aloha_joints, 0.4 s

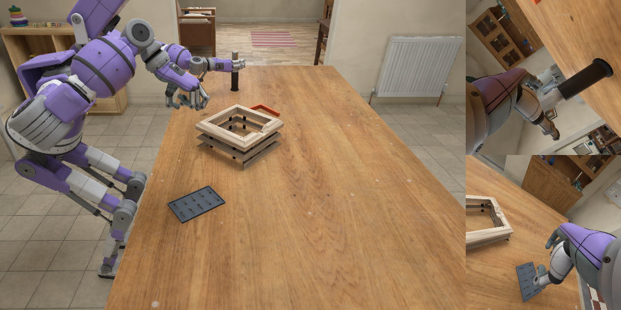R joints 134 77 -66 121 -101 95 -130, 471 -320 272, 0 0 -100, 99 -17 0, 26, tips 16 18 106, 16 75 107, 6 44 74, -10 40 66. L joints 90 77 -73 104 -19 -52 16, 615 512 149, 47 88 -4, -88 47 4, 96, tips 15 13 123, 21 -106 124, 4 -107 125, -12 -106 122. Torso joints 294. Base. Camera 577 -1084 638, 2 83 -56, 100 -2 1
[1.571, 1.351, -1.273, 1.817, -0.333, -0.910, 0.276, 1.00, 0.015, 0.013, 0.123, 0.021, -0.106, 0.124, 0.004, -0.107, 0.125, -0.012, -0.106, 0.122, 2.342, 1.347, -1.149, 2.115, -1.755, 1.652, -2.264, 0.27, 0.016, 0.018, 0.106, 0.016, 0.075, 0.107, 0.006, 0.044, 0.074, -0.010, 0.040, 0.066, 0.294, 0.000, 0.000, 0.000]

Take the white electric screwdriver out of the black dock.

[1.637, 1.324, -1.312, 1.612, -0.357, -0.734, 0.328, 1.00, 0.015, 0.013, 0.123, 0.021, -0.106, 0.125, 0.004, -0.107, 0.125, -0.012, -0.107, 0.122, 2.342, 1.347, -1.149, 2.114, -1.755, 1.652, -2.264, 0.28, 0.016, 0.018, 0.106, 0.016, 0.075, 0.107, 0.006, 0.044, 0.074, -0.010, 0.041, 0.065, 0.294, 0.000, 0.000, 0.000]
